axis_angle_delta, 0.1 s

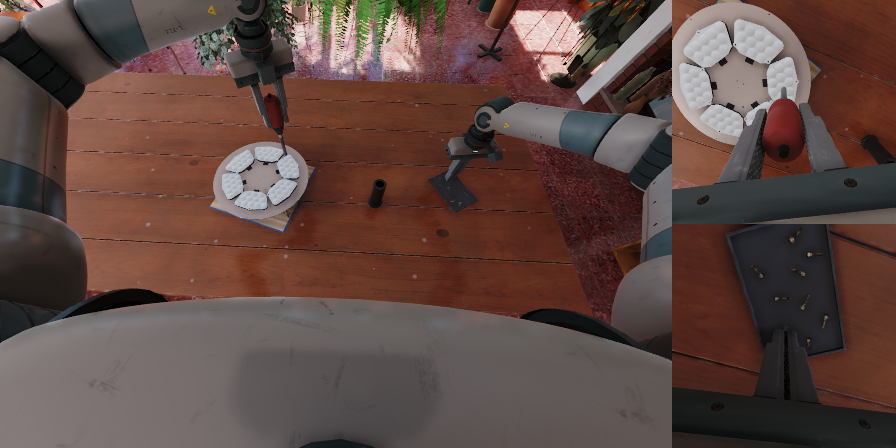R 651 -375 15, 0 0 -100, -14 99 0, 2. L 625 182 260, 0 0 -100, 49 -87 0, 37. Base. Camera 119 2 706, 43 2 -90, 5 -100 0

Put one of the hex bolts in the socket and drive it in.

right position: 0.0 0.1 0.0; rotation: 0.58 0.62 0.53 0.1; gripper: 0.0
left position: 0.1 -0.2 0.2; gripper: 0.0
base: 0.0 0.0 0.0
